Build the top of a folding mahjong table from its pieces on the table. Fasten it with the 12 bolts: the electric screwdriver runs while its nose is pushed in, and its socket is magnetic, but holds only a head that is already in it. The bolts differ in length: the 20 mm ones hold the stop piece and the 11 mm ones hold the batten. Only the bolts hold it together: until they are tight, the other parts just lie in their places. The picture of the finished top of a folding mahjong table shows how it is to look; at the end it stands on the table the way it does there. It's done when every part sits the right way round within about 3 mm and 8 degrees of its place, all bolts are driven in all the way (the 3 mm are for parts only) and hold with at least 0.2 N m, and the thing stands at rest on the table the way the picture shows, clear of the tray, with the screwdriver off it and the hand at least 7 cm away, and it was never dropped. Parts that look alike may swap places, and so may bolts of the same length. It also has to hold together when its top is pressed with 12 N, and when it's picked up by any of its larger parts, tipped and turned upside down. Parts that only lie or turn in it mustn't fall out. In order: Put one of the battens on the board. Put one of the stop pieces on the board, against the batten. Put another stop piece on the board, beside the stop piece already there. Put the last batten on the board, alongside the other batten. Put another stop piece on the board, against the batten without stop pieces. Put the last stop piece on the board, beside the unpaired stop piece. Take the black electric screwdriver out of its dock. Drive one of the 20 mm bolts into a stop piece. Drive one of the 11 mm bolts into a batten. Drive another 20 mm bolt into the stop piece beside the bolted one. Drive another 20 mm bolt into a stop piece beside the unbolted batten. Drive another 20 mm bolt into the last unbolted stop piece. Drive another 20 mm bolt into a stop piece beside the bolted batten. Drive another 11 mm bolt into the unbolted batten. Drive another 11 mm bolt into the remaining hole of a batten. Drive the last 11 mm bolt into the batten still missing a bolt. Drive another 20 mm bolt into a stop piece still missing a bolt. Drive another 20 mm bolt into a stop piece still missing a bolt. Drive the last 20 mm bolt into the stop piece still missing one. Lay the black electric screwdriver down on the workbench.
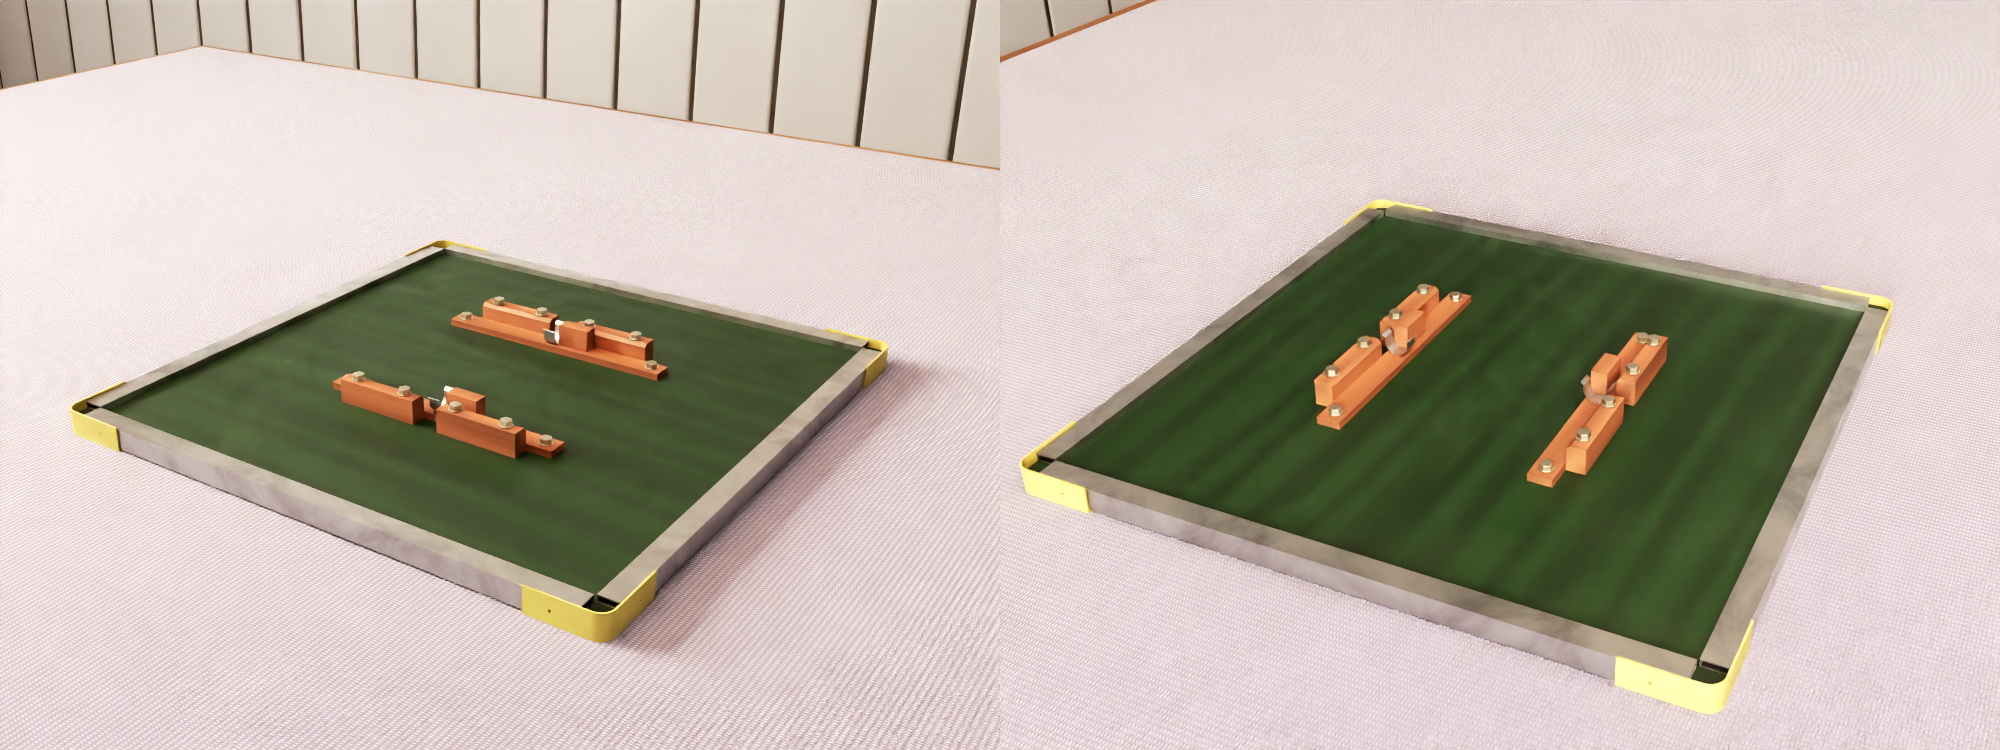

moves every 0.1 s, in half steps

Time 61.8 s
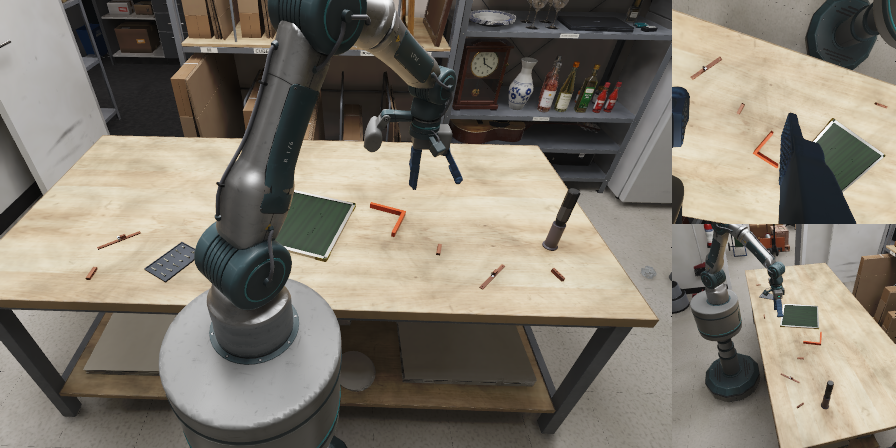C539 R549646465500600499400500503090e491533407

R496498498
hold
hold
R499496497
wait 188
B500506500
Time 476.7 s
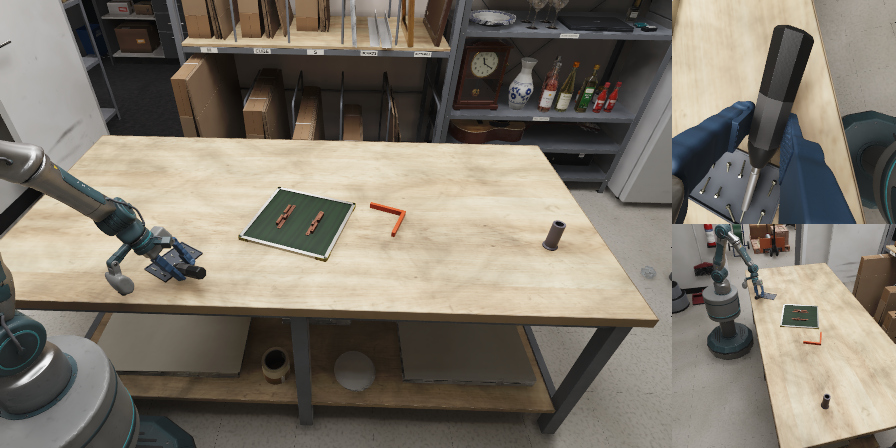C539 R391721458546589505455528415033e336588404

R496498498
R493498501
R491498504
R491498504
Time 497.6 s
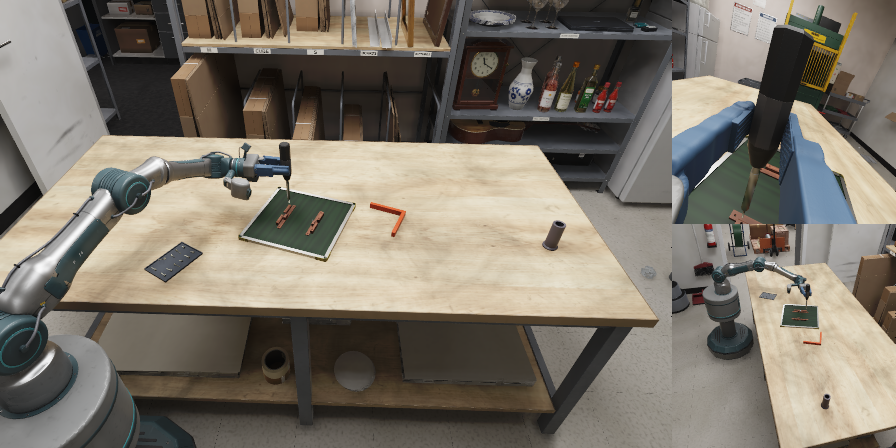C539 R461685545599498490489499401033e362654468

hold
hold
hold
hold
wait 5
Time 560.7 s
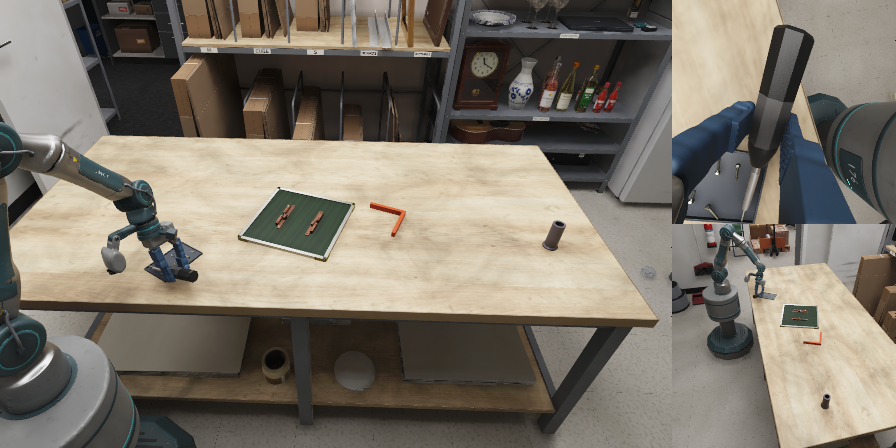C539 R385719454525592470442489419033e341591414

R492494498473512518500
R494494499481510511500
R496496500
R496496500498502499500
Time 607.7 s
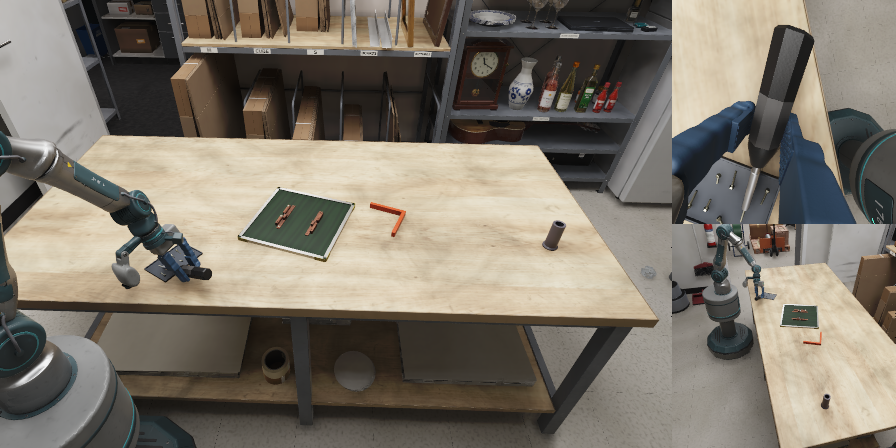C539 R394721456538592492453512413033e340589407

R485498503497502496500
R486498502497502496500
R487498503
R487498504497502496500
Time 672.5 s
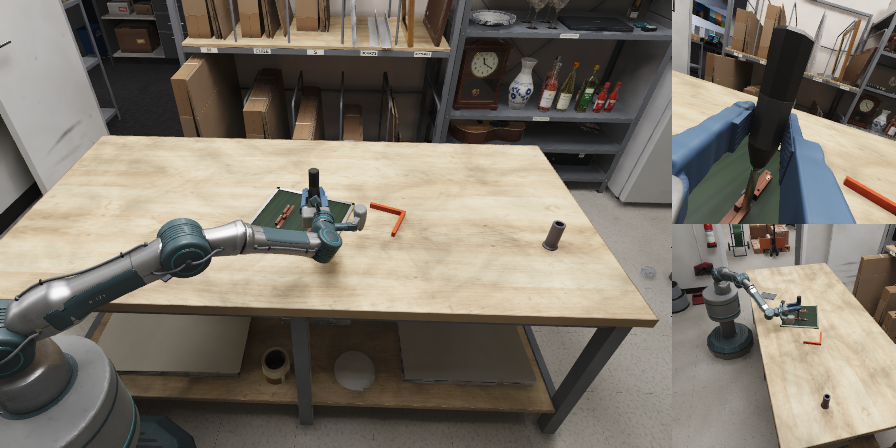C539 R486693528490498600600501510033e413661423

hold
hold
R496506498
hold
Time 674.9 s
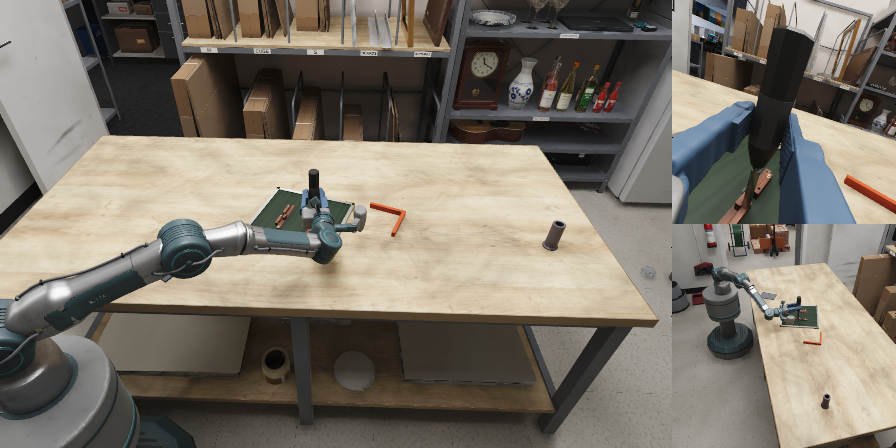C539 R486694528491498600600501509033e413661423

hold
R499508497
hold
hold
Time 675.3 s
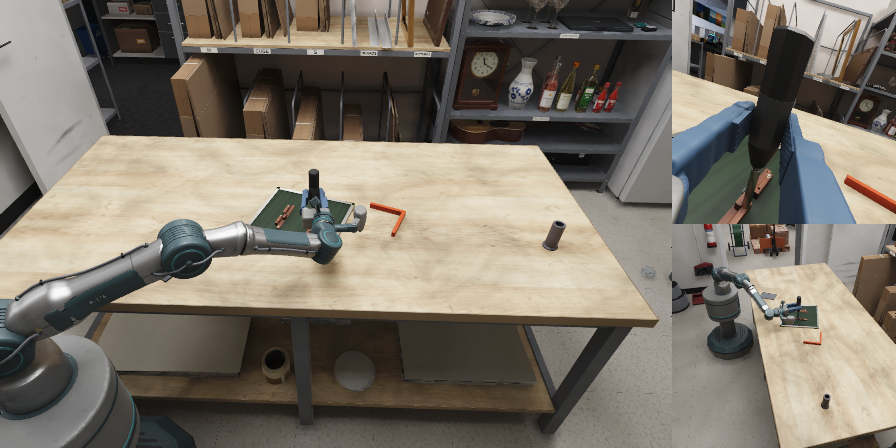C539 R486694528490498600600501510033e413661423

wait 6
R496500500497500496500
R492492503496500495500
R480492512487500486500
R470498523478500477500
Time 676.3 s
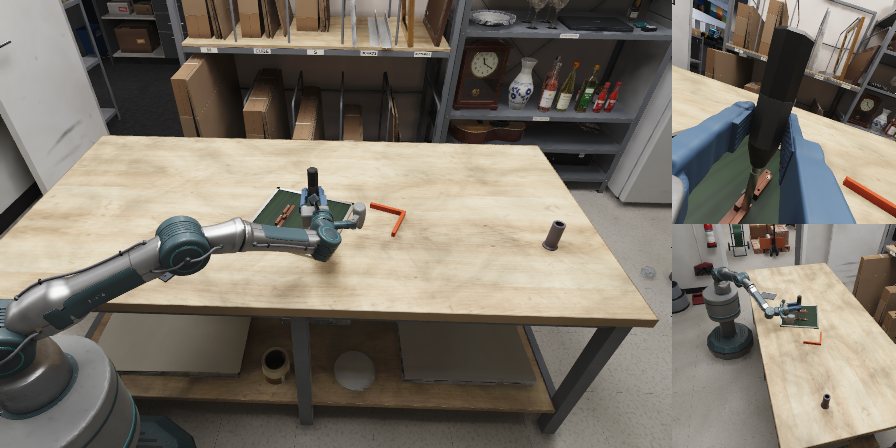C539 R485693529490503599599497510033e412658423

R466500527473500473500
R466504527473500473500
R466508527473500473500
R466510527473500473500
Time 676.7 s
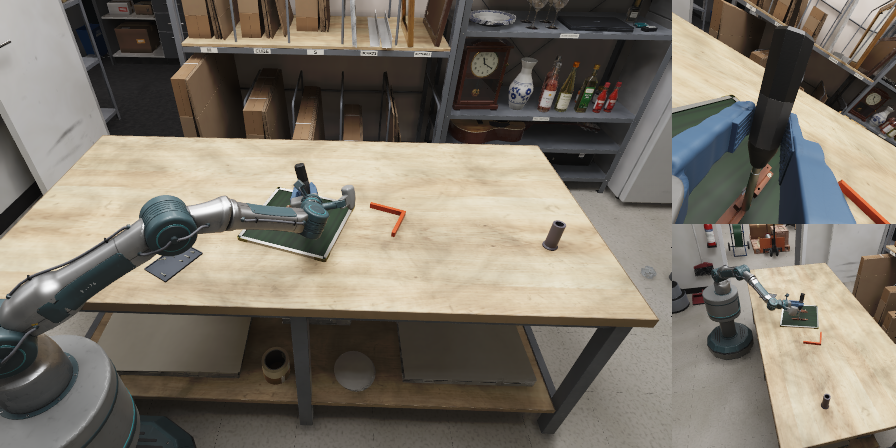C539 R478695535494525597597478512033e405646427

R472508524479500480500
R477502519483500485500
R480494517486500488500
R478484516489500490500
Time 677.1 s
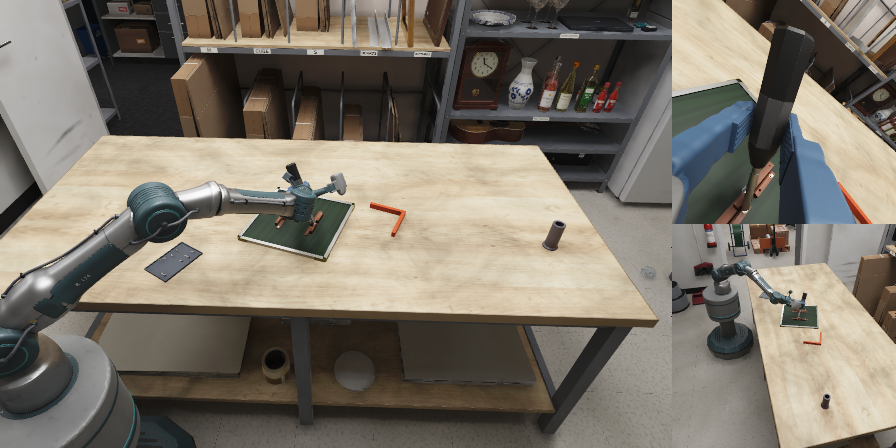C539 R474697540498540592593467516033e400640430

R477474515491500491500
R477472515493500492500
R484478510
hold
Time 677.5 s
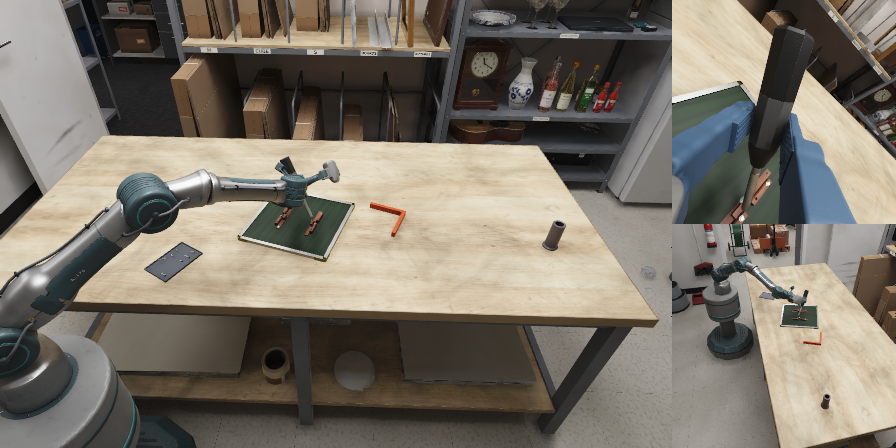C539 R470693543501544590591462518033e396635431

hold
hold
hold
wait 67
R491488495500496500500
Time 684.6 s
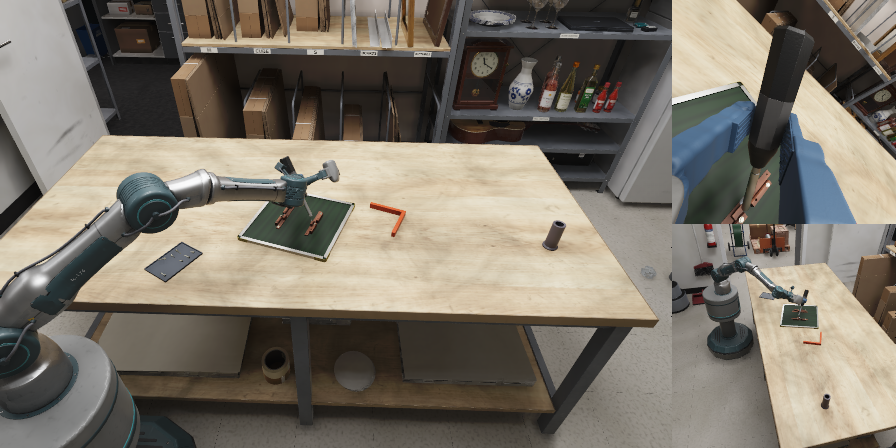C539 R470693543500544590591463518033e396635431

R485478490500492500500
R469478482497480501500
R453486474493464501500
R440494467490452502500
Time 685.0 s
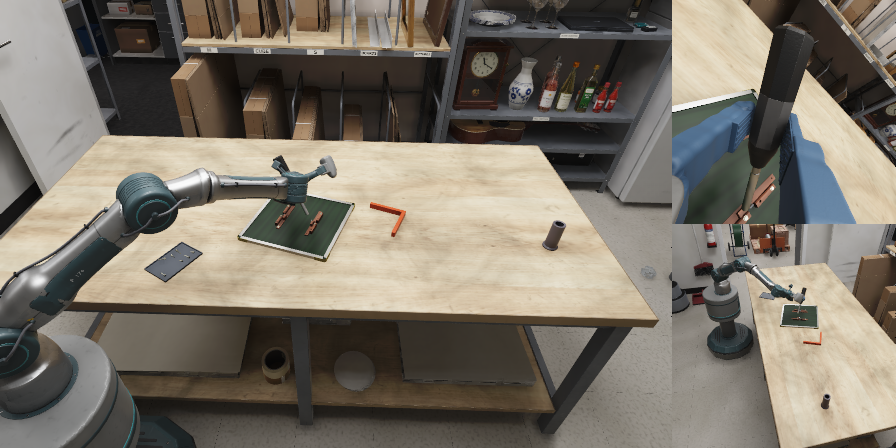C539 R464690541487547588587463532033e397635430

R433498459488444501500
R429502450489440499500
R424506446489438499500
R424508438489438499500
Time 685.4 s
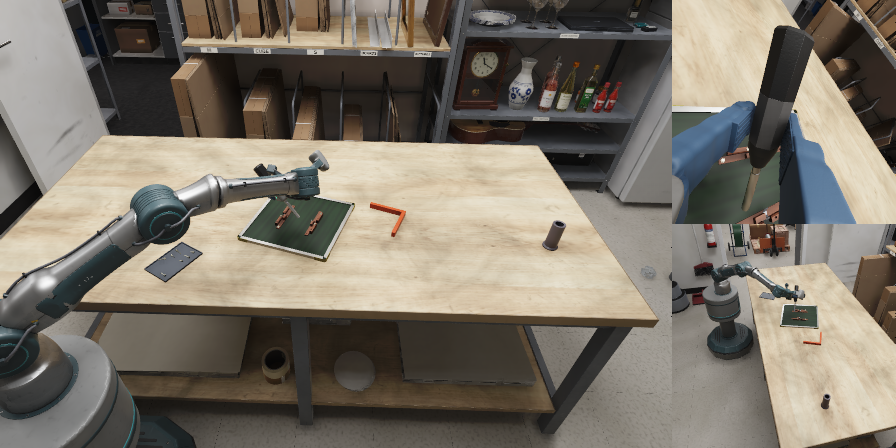C539 R450691531455554571566467567033e401644431

R424508434488438496500
R425508428489438495500
R422510424490440493500
R420510419490440493500
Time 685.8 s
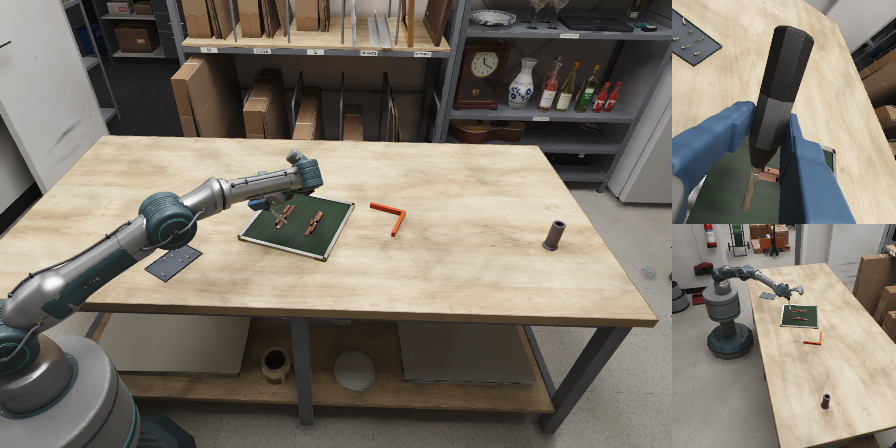C539 R435694517432561542530470591033e402649434

R418508415491438491500
R419508412493438492500
R426508408494438490500
R430508404495438488500
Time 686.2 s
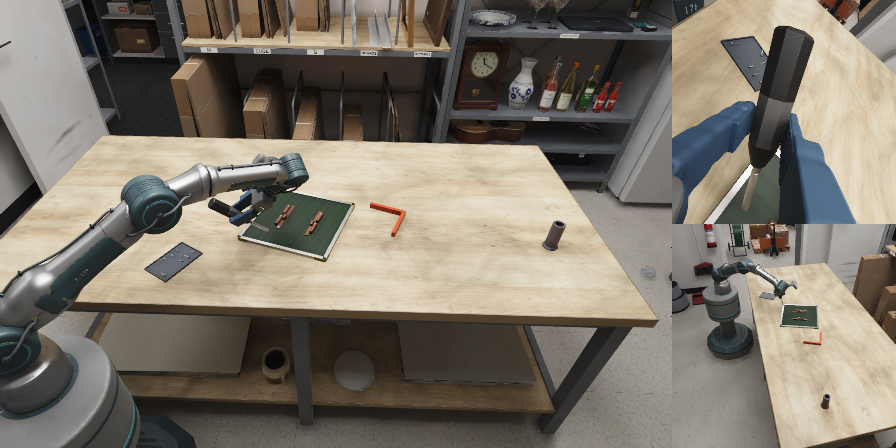C539 R420696500426566508487474596033e395638435

R434510401495438488500
R438512401497440489500
R444512404499440488500
R447512406500438487500
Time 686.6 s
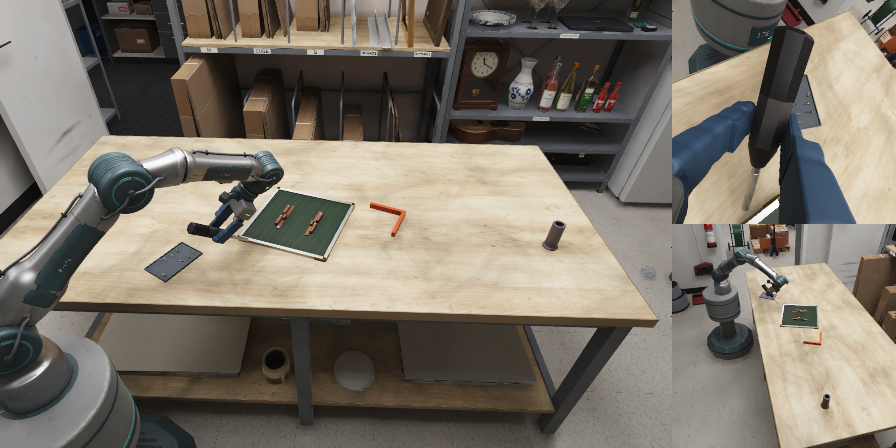C539 R407700480435572477446477581033e383622433

R455512407502438487500
R462512411504438488500
R469510415504440488500
R476510420505440489500
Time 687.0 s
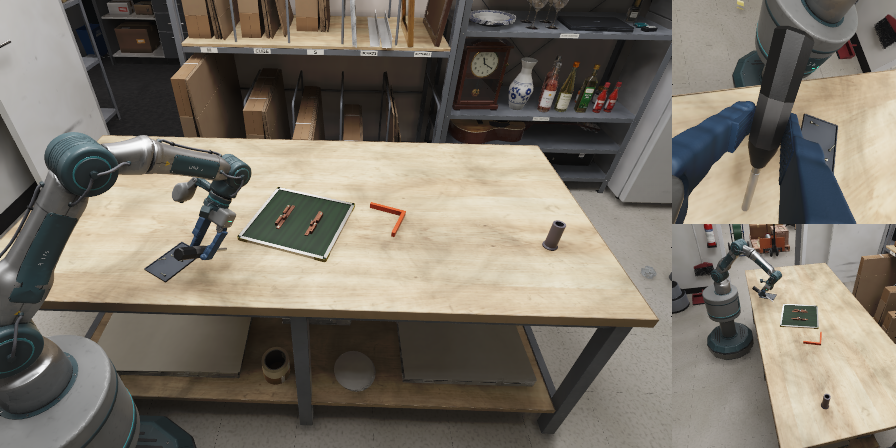C539 R399703461457578455415481549033e370609428

R481512427507438490500
R486512435507438490500
R492512442509440491500
R500512451510440494500
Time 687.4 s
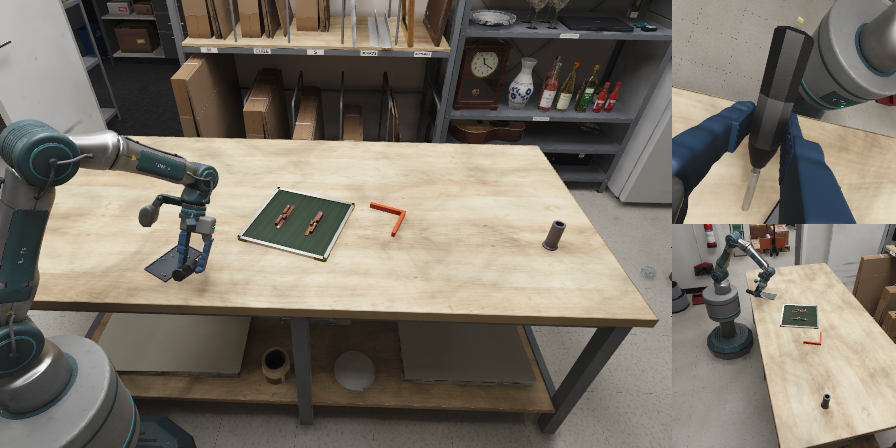C539 R396706448484583447401485506033e358599420

R506512458509440496500
R509510469511440497500
R512510477513440497500
R514510485513442497500
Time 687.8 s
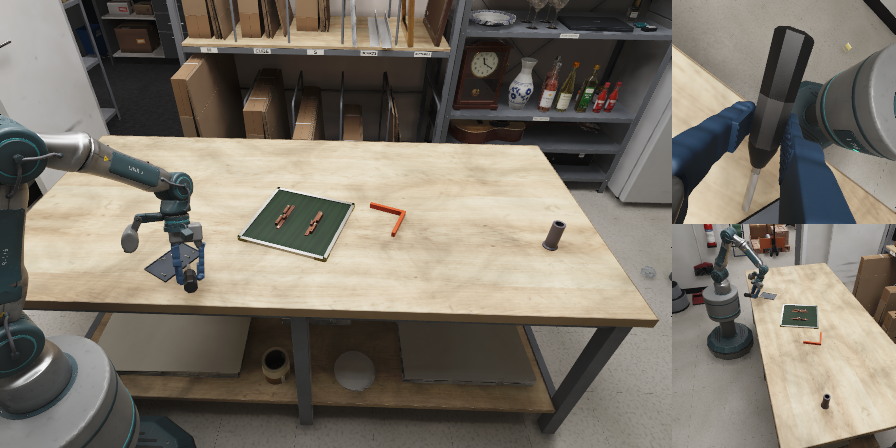C539 R398709441505587451406487467033e349593412

R514512494512444499500
R511510501511448501500
R505508503508454502500
R496508503506466501500
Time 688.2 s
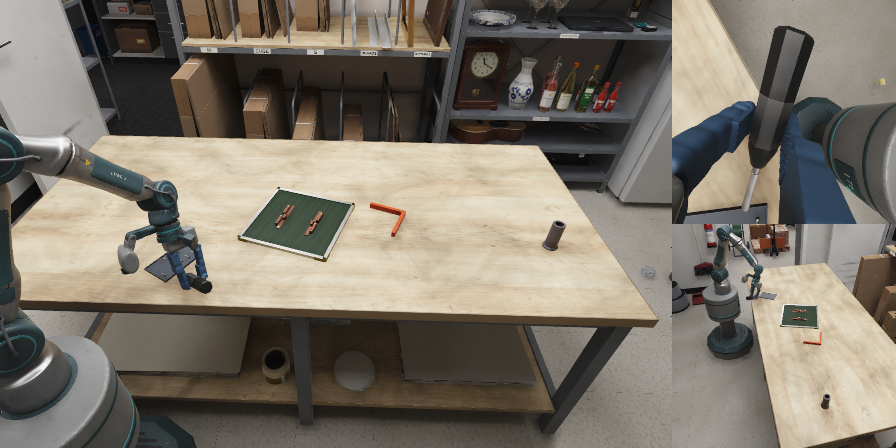C539 R401713441523591465430491430033e345590407

R490510502504476500500
R487510503504486500500
R486510502
R491506500
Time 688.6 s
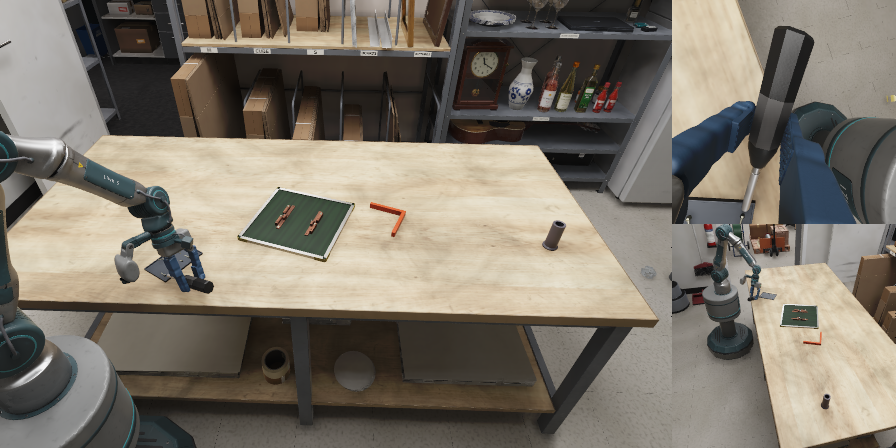C539 R399716441526592471439493421033e343589406

hold
R498496499
hold
hold
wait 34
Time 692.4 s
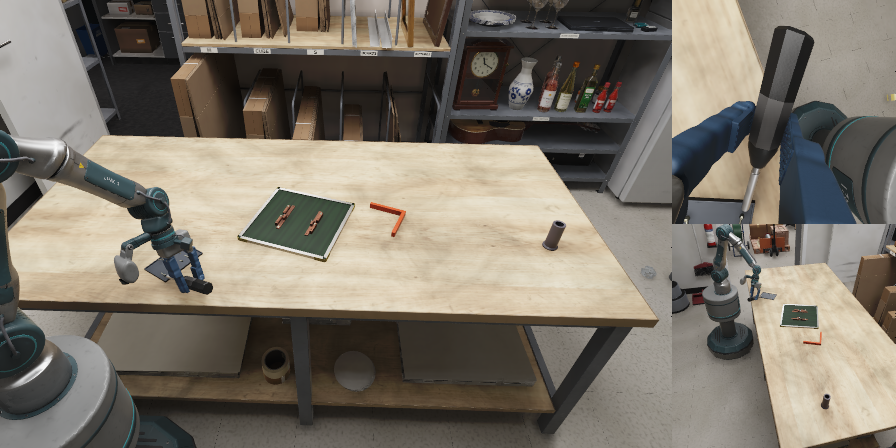C539 R399717441526592471438493422033e343589406

R495498502
R491500504
R488502505
R488502505
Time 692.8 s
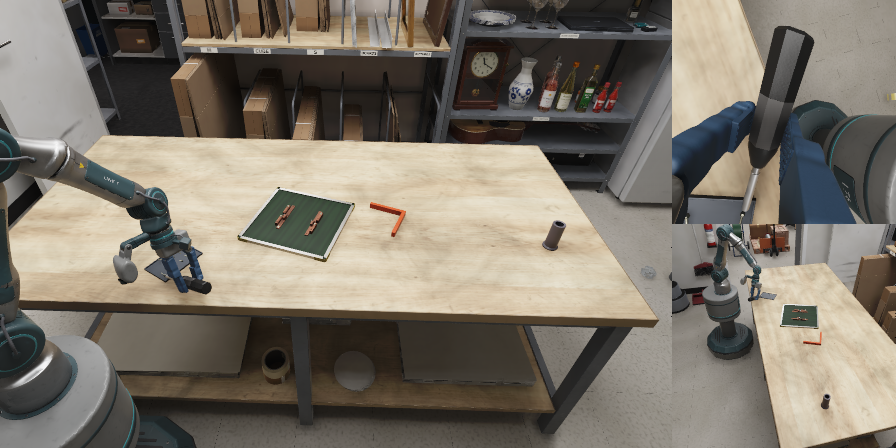C539 R397718442526592471438493422033e343590407

R487502507
R489502508
R489502508
R490502506
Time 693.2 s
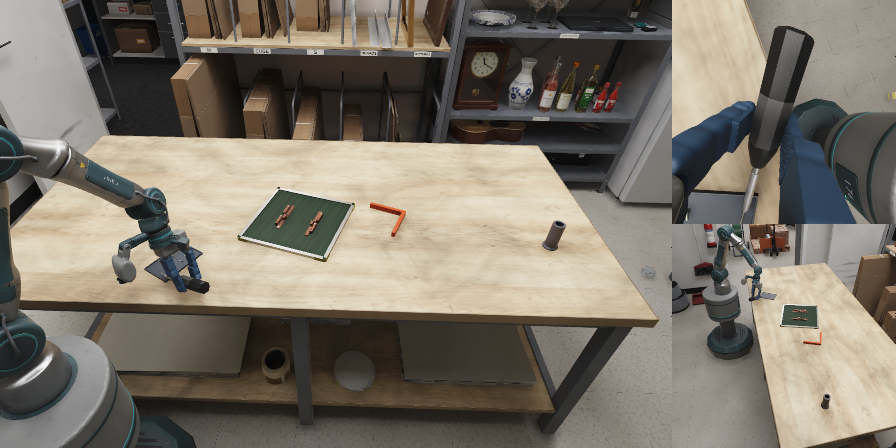C539 R395719444526592471438493422033e343590408

R491498504
hold
R498496499499500497500
hold
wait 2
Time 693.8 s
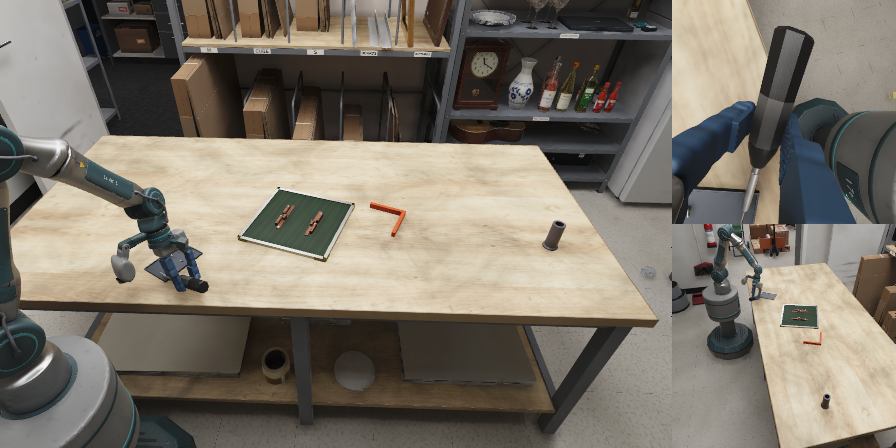C539 R395719445526592471438493422033e343590409

hold
R495498502
R492498507498498499500
R488498510498496499500
R490498511499496497500
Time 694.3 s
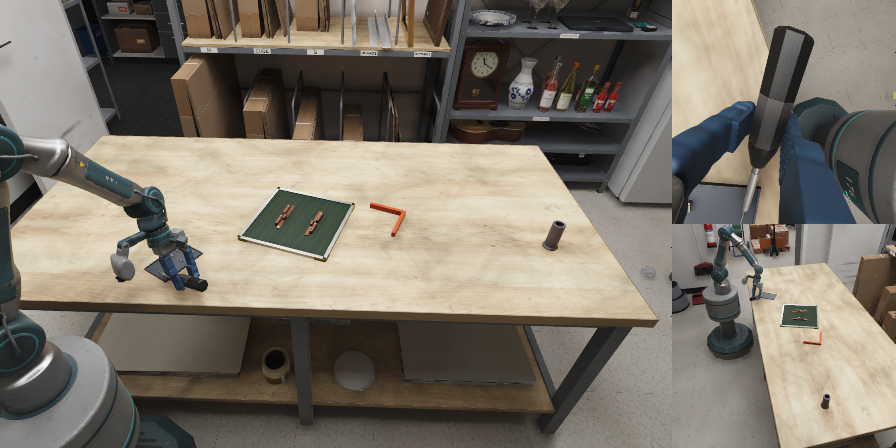C539 R393720446526592471439492421033e343590410

R490498511
R490498511499498497500
R488498510499496497500
R488498510
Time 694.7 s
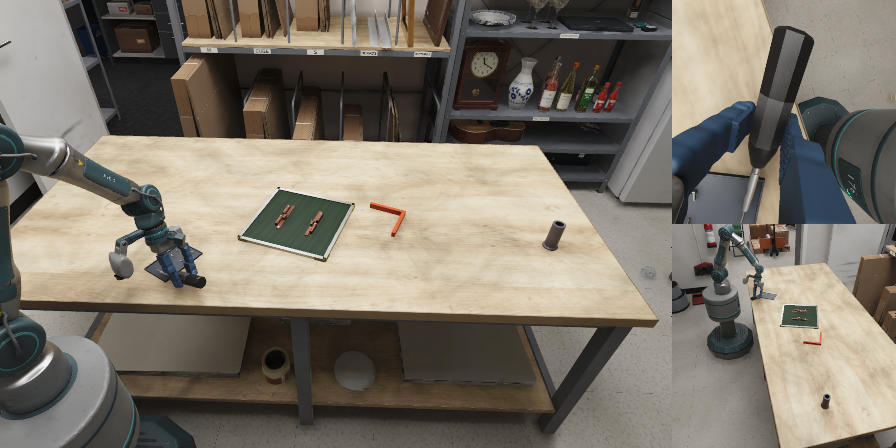C539 R392720449527592472441493420033e342590410

R492498507
hold
hold
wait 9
R497498501497498496500
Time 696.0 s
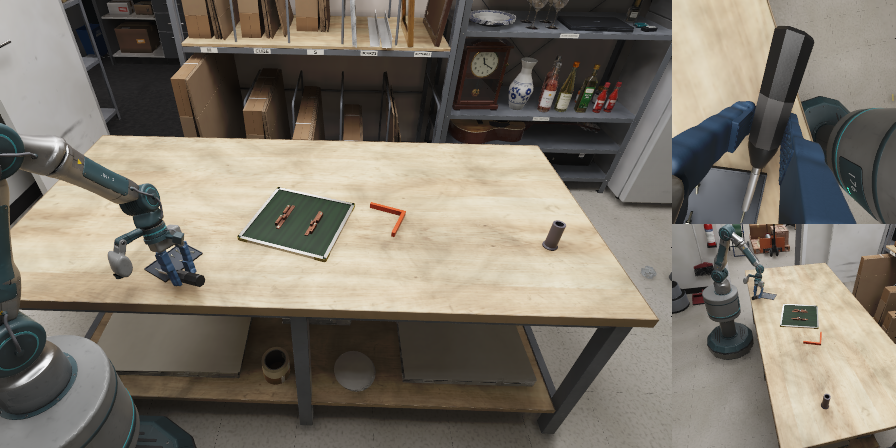C539 R391720450527592473442493419033e342591411

R495498504497496496500
R491498509497496496500
R490498511499496497500
R489498508
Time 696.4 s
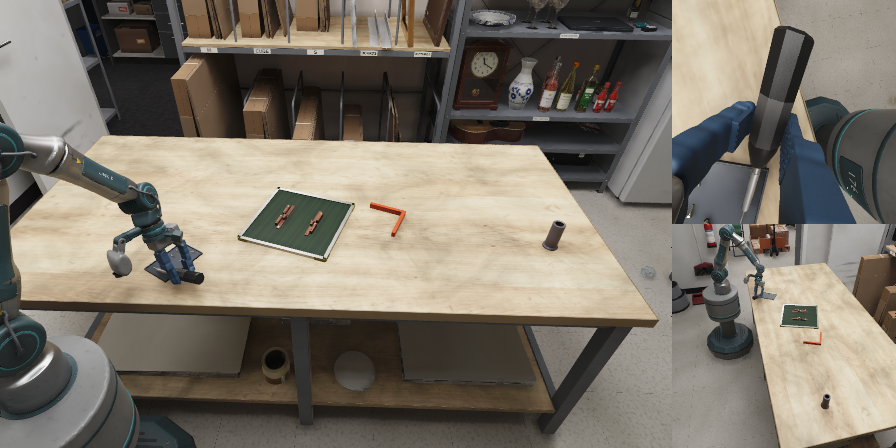C539 R389720452528592473444493418033e341591411

R489496508
R489496508497498496500
R488498510
R489498508499498497500
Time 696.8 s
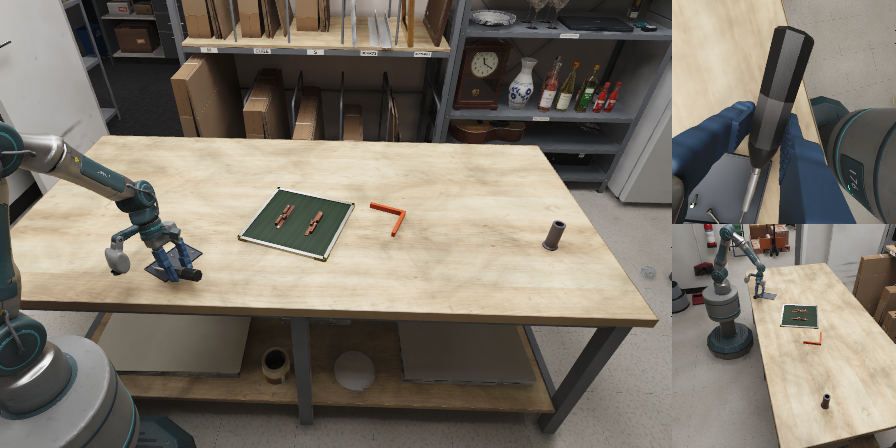C539 R387720454528592473445493417033e341591412

R491498504
R493498501493502501500
R492496498482508509500
R492494498472512515500
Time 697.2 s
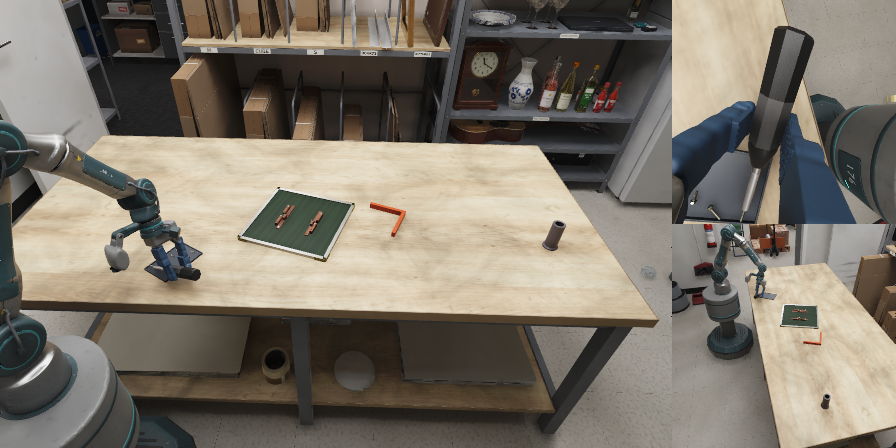C539 R386719455525592468444487418033e342592415

R494492499469514516500
R494492499477510511500
R494494499487506503500
hold
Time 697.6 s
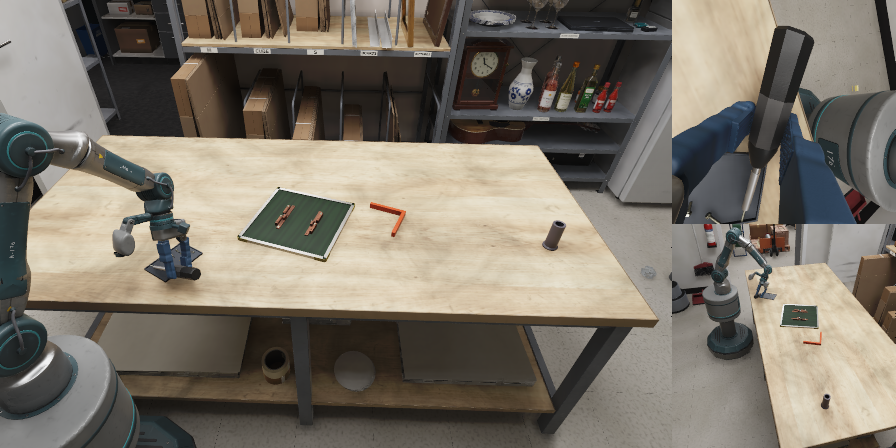C539 R385718455514587453440469426033e346596423

hold
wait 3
R496494500
R496492500
R496490500
